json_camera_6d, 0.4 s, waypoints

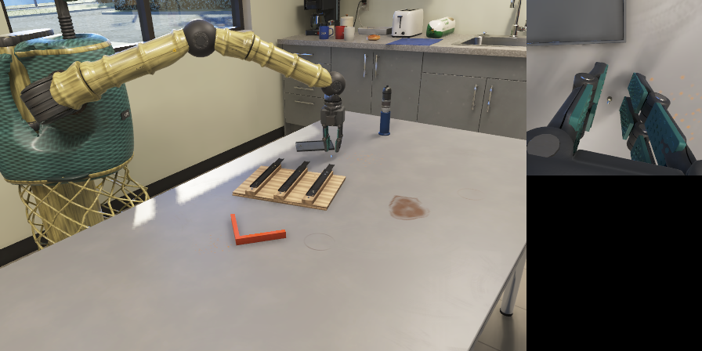R 261 -114 1573, 7 89 44, 94 9 -33, 27. Base. Camera 1374, -6 -91 -42
{"arm": {"position": [0.261, -0.114, 1.573], "rotation": [0.330, -0.440, 0.835, 0.941, 0.089, -0.325], "gripper": 0.027}, "base": [0.000, 0.000, 0.000]}

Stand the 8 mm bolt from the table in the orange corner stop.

{"arm": {"position": [0.262, -0.112, 1.574], "rotation": [0.330, -0.440, 0.835, 0.941, 0.089, -0.325], "gripper": 0.008}, "base": [0.000, 0.000, 0.000]}
